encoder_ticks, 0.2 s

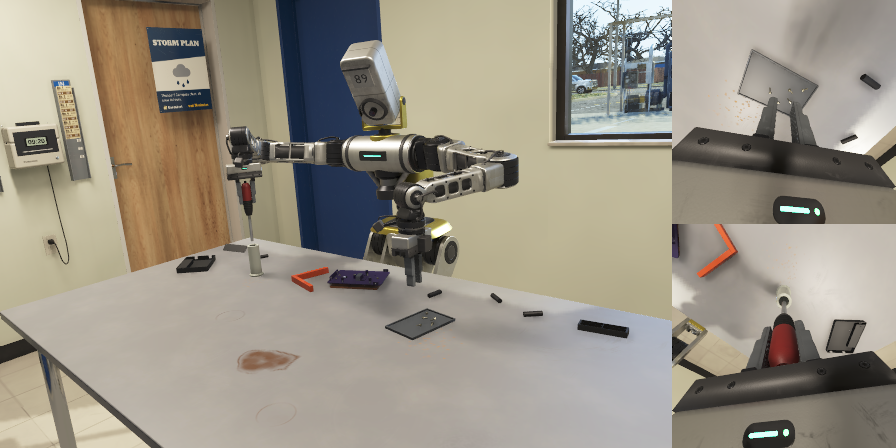R joints 97 56 -80 101 97 -105 -15, 440 -274 261, 1 0 -100, 87 -49 1, 30. L joints 78 68 -83 91 86 -86 -62, 449 402 112, 0 0 -100, -100 -9 0, 20. Torso joints 373. Base. Camera 1415 1137 549, -68 -70 -23, -70 71 -9
3152,2688,1142,3194,3147,854,1881,30,2937,2826,1105,3080,3021,1067,1337,20,373,0,0,2048

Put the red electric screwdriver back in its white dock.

3138,2694,1132,3206,3137,874,1884,20,2936,2826,1104,3080,3021,1068,1337,20,373,0,0,2048
